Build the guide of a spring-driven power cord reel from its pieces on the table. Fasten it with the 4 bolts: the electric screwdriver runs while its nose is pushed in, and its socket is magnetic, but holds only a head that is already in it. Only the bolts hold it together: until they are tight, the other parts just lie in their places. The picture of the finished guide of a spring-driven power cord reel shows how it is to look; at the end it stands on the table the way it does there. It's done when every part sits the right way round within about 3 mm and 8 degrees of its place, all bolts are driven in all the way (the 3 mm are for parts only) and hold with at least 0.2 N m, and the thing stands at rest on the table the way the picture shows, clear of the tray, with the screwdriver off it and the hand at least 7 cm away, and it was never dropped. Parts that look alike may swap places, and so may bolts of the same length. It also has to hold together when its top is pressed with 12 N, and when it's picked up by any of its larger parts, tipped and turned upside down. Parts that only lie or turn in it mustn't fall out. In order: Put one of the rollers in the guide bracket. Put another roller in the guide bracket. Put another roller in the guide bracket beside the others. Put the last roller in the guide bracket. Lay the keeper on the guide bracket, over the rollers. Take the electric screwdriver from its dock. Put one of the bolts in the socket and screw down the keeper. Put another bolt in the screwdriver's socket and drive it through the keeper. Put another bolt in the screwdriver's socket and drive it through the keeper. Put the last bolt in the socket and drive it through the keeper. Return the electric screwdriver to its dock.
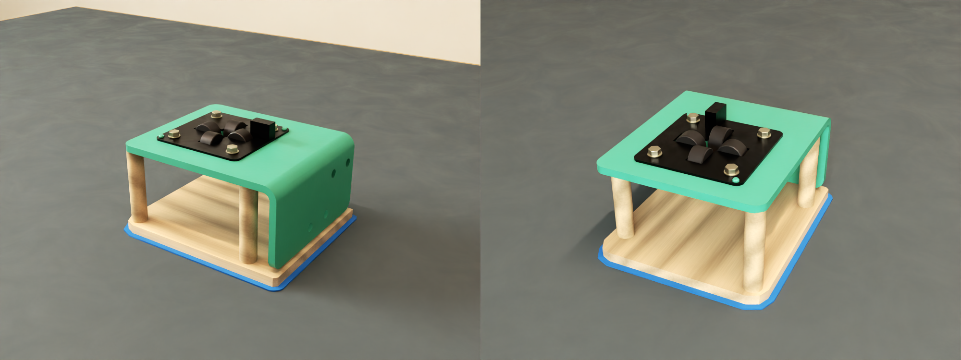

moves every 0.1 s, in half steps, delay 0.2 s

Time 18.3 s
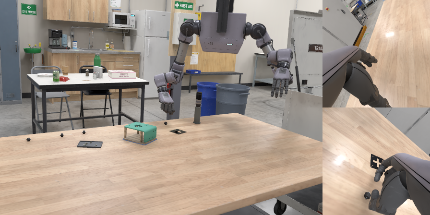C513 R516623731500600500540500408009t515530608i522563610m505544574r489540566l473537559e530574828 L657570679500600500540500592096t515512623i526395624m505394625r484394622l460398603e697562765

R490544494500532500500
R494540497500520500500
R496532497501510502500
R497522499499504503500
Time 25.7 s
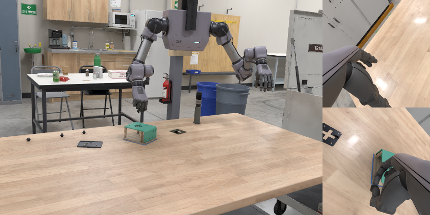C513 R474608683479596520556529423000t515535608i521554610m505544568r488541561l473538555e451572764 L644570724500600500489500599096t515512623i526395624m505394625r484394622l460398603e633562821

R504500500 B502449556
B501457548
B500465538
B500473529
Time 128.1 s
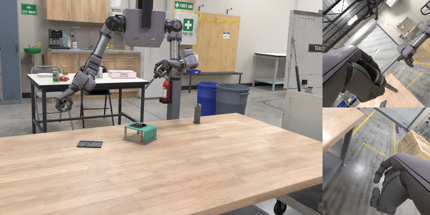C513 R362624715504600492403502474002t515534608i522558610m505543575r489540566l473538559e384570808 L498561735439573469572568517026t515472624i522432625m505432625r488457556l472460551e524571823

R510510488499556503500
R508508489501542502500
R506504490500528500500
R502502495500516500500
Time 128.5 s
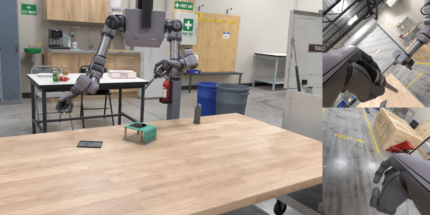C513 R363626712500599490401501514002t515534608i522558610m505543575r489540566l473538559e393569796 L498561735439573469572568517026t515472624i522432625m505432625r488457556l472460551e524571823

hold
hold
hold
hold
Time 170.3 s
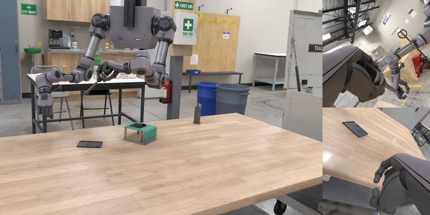C513 R356623673509600505530502405002t515534609i522559610m505543574r489540566l473538559e379571765 L427561670431572505570568478025t515472624i522432625m505432625r488457556l472460551e494571731

R525536491 Lm499514494
R517524493 Li500515495m499514494
Li500515495m499514494
R500500500 Li500515495m499514494
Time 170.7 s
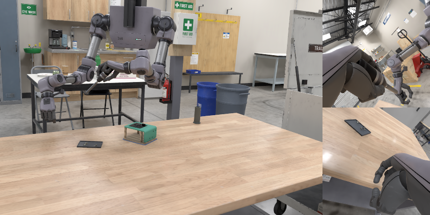C513 R361630672509599505530502405002t515534609i522559610m505543574r489540566l473538559e382571763 L427561670431572505570568478025t515472624i522432625m505432625r488457556l472460551e494571731

Li500515495m499514494
R502500499 Li500515495m499514494
Lm499514494
Li500515496m499514494 B504505505
Li500515496m499514494 B512515515
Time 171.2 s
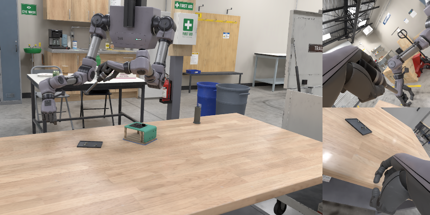C513 R361630672509600505530502405002t515534609i522559610m505543574r489540566l473538559e383571763 L427561670431572505570568478025t515472624i522432625m505432625r488457556l472460551e494571731

Li500515495m499514494 B521527526
Li500515495m499514494 B529538536
Li500515495m499514494 B534544542
Lm499514494 B537548545
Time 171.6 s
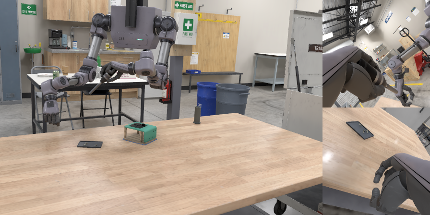C513 R373630659508600505535502406002t515534609i522559610m505543574r489540566l473538559e392571748 L439561661431572501571568482025t515472624i522432625m505432625r488457556l472460551e505571724

Lm499514494 B537549546
Li500515496m499514494 B534544542
Li500515496m499514494 B530539538
L498500501i500515495m499514494 B523530529
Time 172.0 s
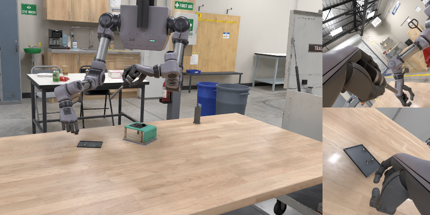C513 R407630629508600506547502412002t515534609i522559610m505543574r489540566l473538559e414571720 L472561639431572492572568491025t515472624i522432625m505432625r488457556l472460551e529571711

Li500515495m499514494 B514518518
Li500515495m499514494 B505506507
Li500515496m499514494
Li500515496m499514494
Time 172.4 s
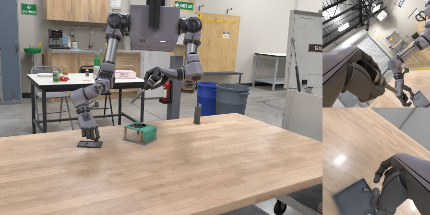C513 R429630614507599507554502416002t515534609i522559610m505543574r489540566l473538559e425571708 L492561629432572487573568497025t515472624i522432625m505432625r488457556l472460551e541571707

Li500515495m499514494
Li500515495m499514494
Li500515495m499514494
Li500515495m499514494
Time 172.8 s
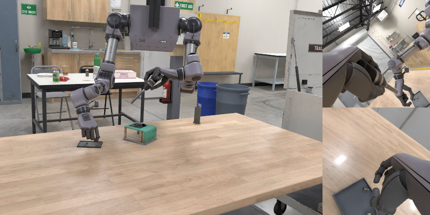C513 R427630615507600507553502415002t515534609i522559610m505543574r489540566l473538559e424571709 L491561630432572487573568497025t515472624i522432625m505432625r488457556l472460551e540571707

Li500515496m499514494
Li500515496m499514494
Li500515496m499514494
Li500515495m499514494
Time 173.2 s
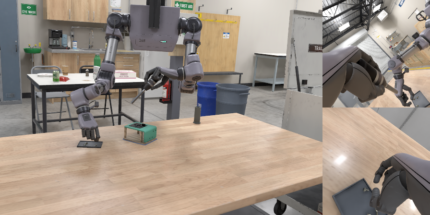C513 R427630615507600507553502415002t515534609i522559610m505543574r489540566l473538559e424571709 L491561630432572487573568497025t515472624i522432625m505432625r488457556l472460551e540571707

Li500515495m499514494
Li500515495m499514494
Li500515495m499514494
Li500515495m499514494
Li500515496m499514494
Li500515496m499514494
Li500515496m499514494
Li500515495m499514494
R501504502 Li500515495m499514494
R502510504500498500500 Li500515495m499514494
R504520507500496500500 Li500515495m499514494
R504526507498494501500 Li500515495m499514494
R504528507498494501500 Li500515496m499514494
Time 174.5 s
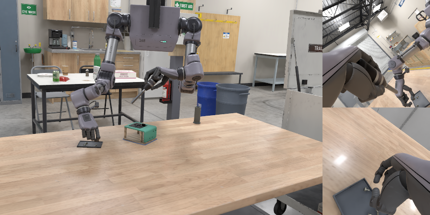C513 R427632615507600507554502416002t515534609i522559610m505543574r489540566l473538559e424571709 L491561630432572487573568497025t515472624i522432625m505432625r488457556l472460551e540571707

R502524504 Li500515496m499514494
R501518502 Li500515496m499514494
R501512497 Li500515495m499514494
R500508500 Li500515495m499514494
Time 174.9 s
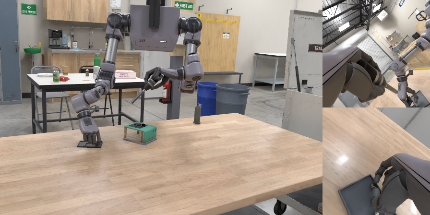C513 R428637617507600506557502418002t515534609i522559610m505543574r489540566l473538559e424571708 L491561630432572487573568497025t515472624i522432625m505432625r488457556l472460551e540571707

Li500515495m499514494
Rt500505500i500499502 Li500515496m499514494
R498508501t500507500i500497502 Li500515496m499514494
R498508501503500501500 Li500515496m499514494
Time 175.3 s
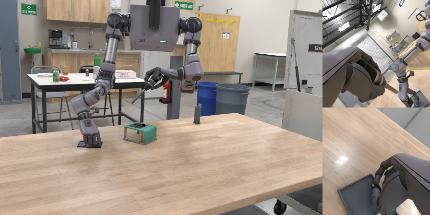C513 R428638616507600506557501418000t515535609i522557608m505543574r489540566l473538559e425571708 L491561630432572487573568497025t515472624i522432625m505432625r488457556l472460551e540571707

Rt500505499i499497501 Li500515495m499514494
Rt500503499i500497501 Li500515495m499514494
R497508506t500500499i500501501 Li500515495m499514494
Rt501502498i500499500m500500499r500500499 Li500515496m499514494
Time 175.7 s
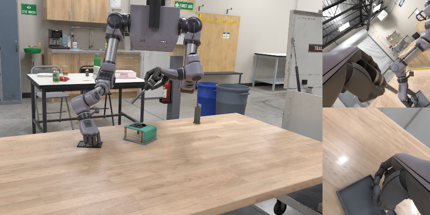C513 R428638615507600506557501418000t515541609i521552608m505543574r489540566l473538559e425571707 L491561629432572487573568497025t515472624i522432625m505432625r488457556l472460551e540571707

R497510506t501505497i500498499m500500497r500500497l500500497 Li500515496m499514494
R498510505t502507497i500496499 Li500515496m499514494
Rm500500497r500500497 Li500515495m499514494
Rm500500497r500500497l500500498 Li500515495m499514494
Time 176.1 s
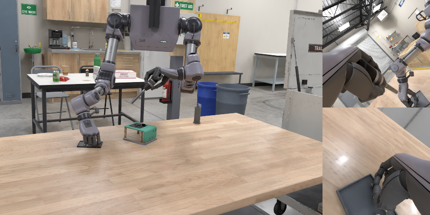C513 R428638616507600506557501418000t515541608i521552607m505544572r489540564l473538557e425571707 L491561629432572487573568497025t515472624i522432625m505432625r488457556l472460551e540571707

R498504508t501506497m500500497l500500498 Li500515495m499514494
R498498508m500500497r500500497l500500498 Li500515496m499514494
R498490505m500500497r500500497l500500498 Li500515496m499514494
R500476500i500496498m500500497l500501498 Li500515496m499514494
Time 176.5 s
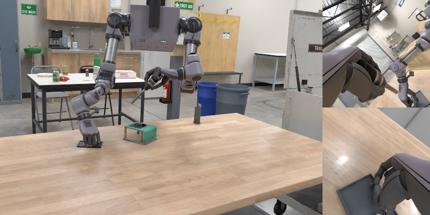C513 R428638616507600507557502418000t515542608i521552608m505544568r489540561l473538555e425571708 L491561630432572487573568497025t515472624i522432625m505432625r488457556l472460551e540571707

R500462496m500500497r500501497l500501498 Li500515495m499514494
R499462498m500500497l500501498 Li500515495m499514494
R500470500l500501498 Li500515495m499514494
R501482502m500501498r500501499 Li500515496m499514494
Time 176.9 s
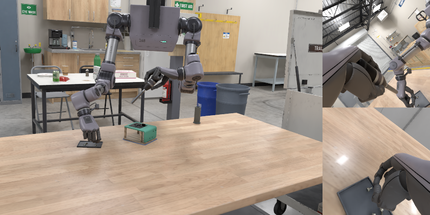C513 R428631616506600507557502418000t515543608i521552608m505544565r488541557l473539552e424571709 L491561630432572487573568497025t515472624i522432625m505432625r488457556l472460551e540571707

Rr500502499l500501499 Li500515496m499514494
Rm500501499 Li500515496m499514494
R499500498 Li500515495m499514494
Lt505470488i500515495m499514494
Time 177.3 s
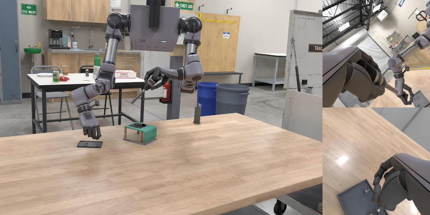C513 R428629617506600507557502418000t515543608i521552608m505545563r488543556l472540551e424571710 L491561630432572487573568497025t515472624i522432625m505432625r488457556l472460551e540571707

Li500515495m499514494
Li500515496m499514494
R500502500 Li500515495m499514494
R500506500 Li500515495m499514494
R500512500 Li500515495m499514494
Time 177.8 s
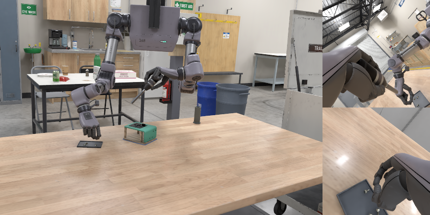C513 R428629616507600507557502418000t515543608i521552608m505545563r488543556l472540551e424571710 L491561630432572487573568497025t516472624i522432625m505432625r488457556l472460551e540571707

R502520499 Li500515495m499514494
R500528500 Lt503470489i500515496m499514494
R500530500 Li500515496m499514494
R500528500 Li500515496m499514494
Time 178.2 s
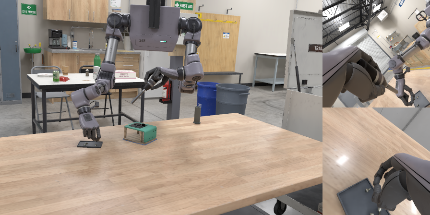C513 R428632616507600507557502418000t515543608i521552608m505545563r488543556l472540551e424571709 L491561630432572487573568497025t516472624i522432625m505432625r488457556l472460551e540571707

R502522499 Li500515495m499514494
R503514501 Li500515495m499514494
Rt501501499i500499500m500499503r500499503l500499502 Li500515495m499514494
Rt501495500i500504501m500499506r500497506l501497505 Lt504470488i500515496m499514494
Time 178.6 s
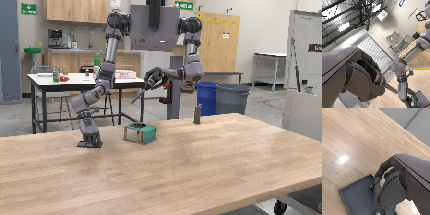C513 R428638616507600507557502418000t515543607i521552608m505545563r488543556l472540551e425571708 L491561630432572487573568497025t515472624i522432625m505432625r488457556l472460551e540571707

Rt501492501i501507502m500498509r500498506l500499505 Li500515496m499514494
Rm500499508r500498507l500499505 Li500515496m499514494
Ri500506502m500500506r500499505l500500505 Li500515495m499514494
Li500515495m499514494
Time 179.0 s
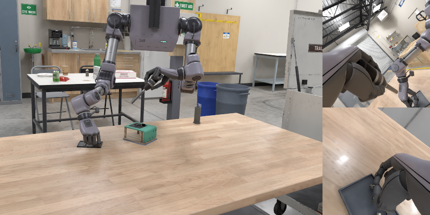C513 R428638617507600507557502418000t516537608i522555608m505543570r489541561l473538556e425571708 L491561630432572487573568497025t515472624i522432625m505432625r488457556l472460551e540571707

Ri501505502 Li500515495m499514494
Ri501506503 Li500515495m499514494
Li500515496m499514494
R501498497 Li500515496m499514494
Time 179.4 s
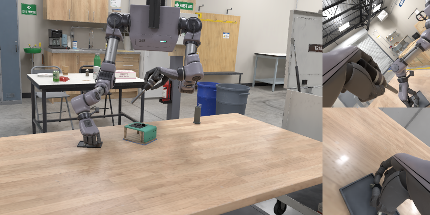C513 R428638617506600507557502418000t516535608i522556608m505543574r489540566l473538560e425571708 L491561630432572487573568497025t515472624i522432625m505432625r488457556l472460551e540571707

R500492496i501506504 Li500515496m499514494
R498484492i501506504 Li500515495m499514494
R498472488i501506503 Li500515495m499514494
R497466490i500500499 Li500515495m499514494
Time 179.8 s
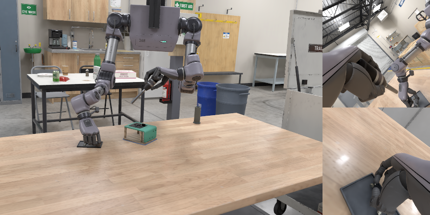C513 R428637617507600507557502418003t516535608i522561611m505543574r489540566l473538560e424571708 L491561630432572487573568497025t515472624i522432625m505432625r488457556l472460551e540571707

R497472495i500496498 Li500515496m499514494
R496484497 Li500515496m499514494
Li500515496m499514494
Lt503471488i500515495m499514494
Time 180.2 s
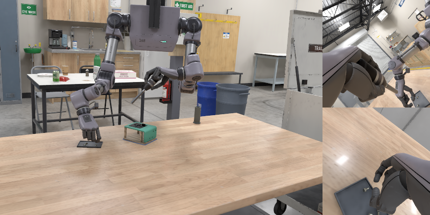C513 R427631615506600507557502418002t516534608i522560610m505543574r489540566l473538560e424571708 L491561630432572487573568497025t515472624i522432625m505432625r488457556l472460551e540571707

Li500515495m499514494
Li500515495m499514494
Li500515496m499514494
Li500515496m499514494
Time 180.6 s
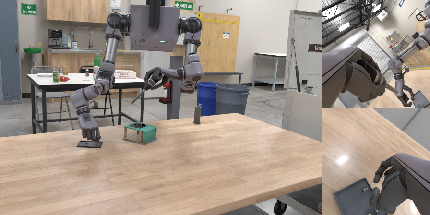C513 R427631615506600507557502418002t516535608i522559610m505543574r489540566l473538560e424571708 L491561630432572487573568497025t515472624i522432625m505432625r488457556l472460551e540571707

Li500515496m499514494
Li500515496m499514494
Li500515496m499514494
Li500515496m499514494
Li500515496m499514494
Li500515495m499514494
Li500515495m499514494
Li500515495m499514494
Li500515496m499514494
Li500515496m499514494
Li500515496m499514494
R502500499500492500500 Li500515496m499514494
R504500498500482500500 Li500515495m499514494
R504498500500468500500 Li500515495m499514494
R505498502500456500500 Li500515495m499514494
